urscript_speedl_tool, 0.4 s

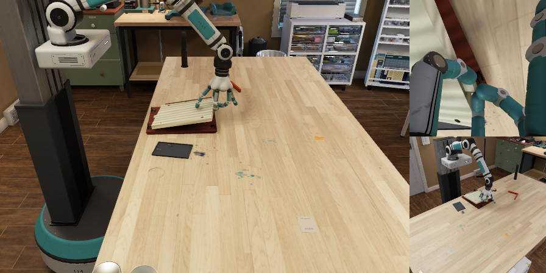R 59 663 1356, -8 99 -8, 30 -5 -95, 12, tips 0 -16 134, 98 -32 141, 4 5 127, -12 17 136, -89 -29 145. Base. Camera 1505, 0 52 86, 100 0 0

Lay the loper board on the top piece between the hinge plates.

speedl(in_tool([-0.007, -0.058, -0.025, -0.02, 0.01, -0.18]), a=5)
rq_move(255)
set_thumb([0.000, 0.010, -0.009])
set_index([0.000, 0.000, 0.000])
set_middle([-0.005, -0.008, -0.008])
set_ring([0.005, -0.007, -0.010])
set_little([0.000, 0.000, 0.000])
set_base([0.000, 0.000, 0.000])
